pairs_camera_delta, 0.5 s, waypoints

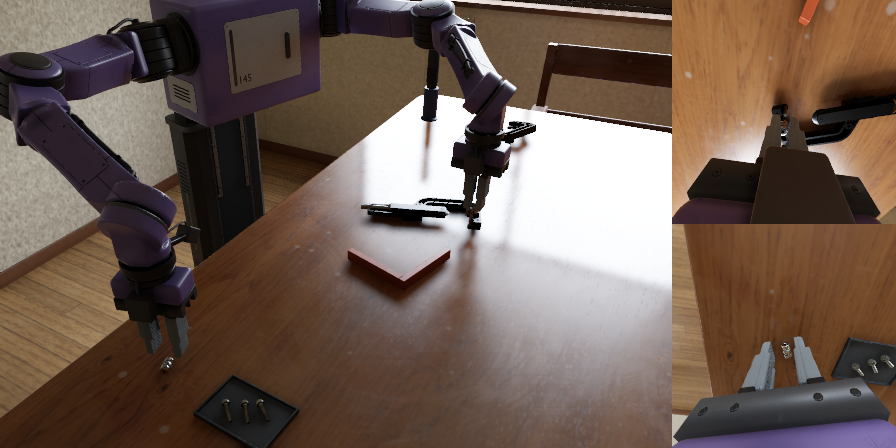R -239 168 800, 1 85 53, 98 9 -17, 30. L 267 -43 1092, 1 85 53, -85 -27 45, 13. Camera 600, -1 -85 -53

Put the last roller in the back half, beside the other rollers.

R: position x=+0 y=+0 z=+0 | L: position x=+0 y=+3 z=+2 rotation rx=+0.1 ry=-0.1 rz=+0.3 grip=-13
